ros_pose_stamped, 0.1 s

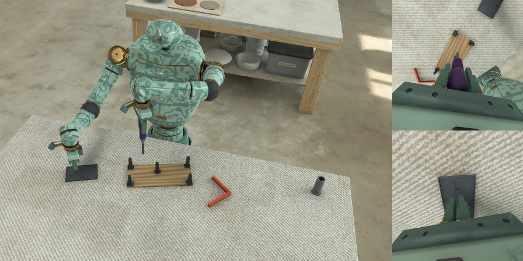R 590 -296 52, -1 0 -100, -85 -53 0, 8. L 522 16 311, 1 0 -100, -82 -57 0, 35. Base. Camera 1794 445 1441, -76 -12 -65, -21 98 7
right_pose: {position: {x: 0.5900, y: -0.2961, z: 0.0519}, orientation: {x: 0.876, y: -0.482, z: -0.003, w: 0.001}}
right_gripper: {position: 0.0080}
left_pose: {position: {x: 0.5218, y: 0.0158, z: 0.3107}, orientation: {x: 0.887, y: -0.462, z: 0.004, w: 0.000}}
left_gripper: {position: 0.0350}
base: {forward: 0.0000, left: 0.0000, turn_left: 0.000}

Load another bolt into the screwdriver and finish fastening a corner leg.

right_pose: {position: {x: 0.5903, y: -0.2963, z: 0.0356}, orientation: {x: 0.875, y: -0.485, z: -0.003, w: 0.001}}
right_gripper: {position: 0.0090}
left_pose: {position: {x: 0.5217, y: 0.0158, z: 0.3116}, orientation: {x: 0.887, y: -0.462, z: 0.004, w: 0.000}}
left_gripper: {position: 0.0250}
